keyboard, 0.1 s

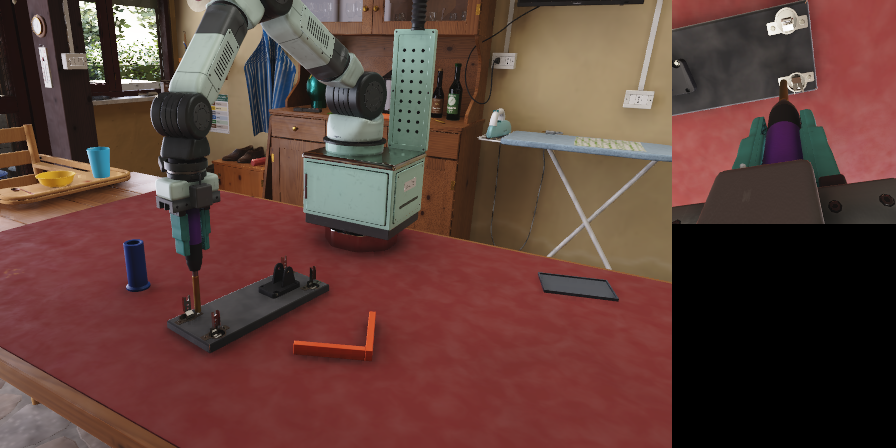R -244 325 807, 1 100 -1, -64 0 -77, 30. Camera 1240, 1 33 94, 100 -2 0

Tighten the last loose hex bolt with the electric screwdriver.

> x29
